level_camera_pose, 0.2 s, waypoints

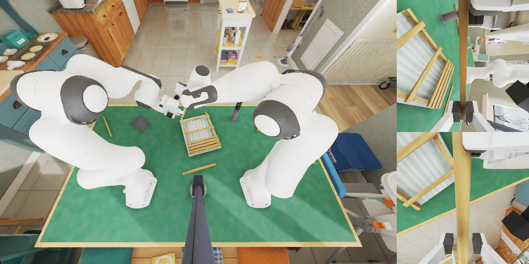R -62 649 624, -29 92 25, -91 -35 22, 27. L -109 676 528, 91 34 -23, 28 -93 -24, 7. Head 0 60. Camera 1656, 0 87 50, 100 0 0
R484662406471592525409465522027 L473669382591534477528407476007 E500500

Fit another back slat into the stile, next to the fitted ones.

L473669382591534477528407476000
